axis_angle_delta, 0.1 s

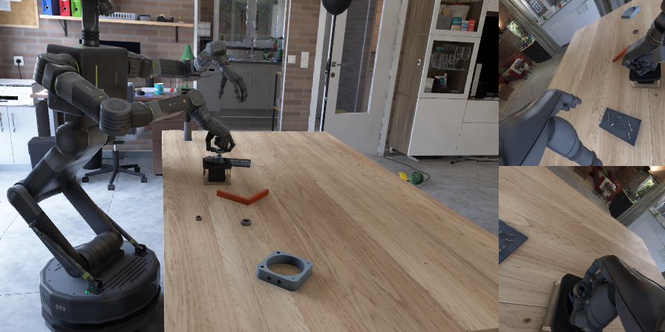R 557 29 102, 1 0 -100, 98 21 1, 16, tips 17 26 106, 17 68 108, 7 45 63, -10 43 56, -22 42 51. L 489 285 275, 0 -1 -100, -94 34 0, 96, tips 15 12 123, 21 -106 124, 4 -106 125, -13 -107 122, -28 -104 102. Base. Camera 1132 -1343 536, -30 90 -31, 94 33 5

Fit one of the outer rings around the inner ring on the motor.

right position: 0.0 0.1 -0.2; rotation: 0.17 -0.71 0.69 0.1; gripper: 0.1; thumb: 0.0 0.6 -0.2; index: 0.0 -0.6 -0.2; middle: 0.0 -0.1 0.0; ring: 0.0 0.0 0.0; little: 0.0 0.0 0.0
left position: 0.0 0.0 0.0
